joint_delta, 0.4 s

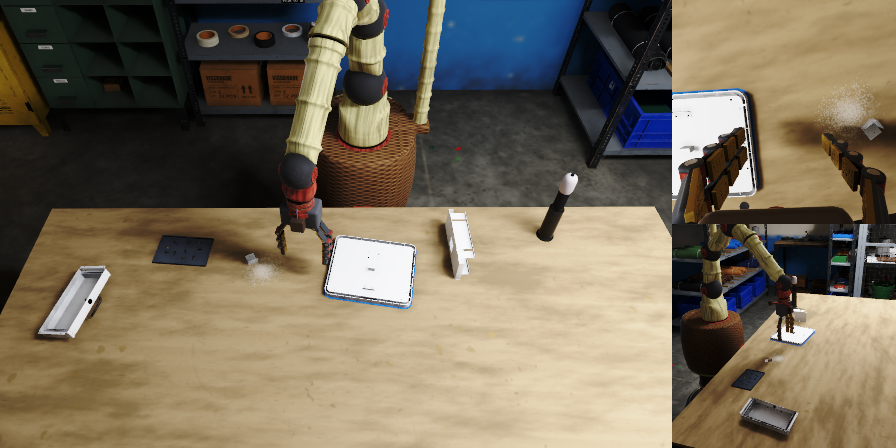R joints 19 7 33 93 1 46 -8, 543 -166 845, 1 1 -100, -19 -98 -1, 98. Torso joints 82. Base. Camera 1374 -85 1893, -66 0 -75, 0 100 0

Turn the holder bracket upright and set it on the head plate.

R598506487485492524428501 B500500500
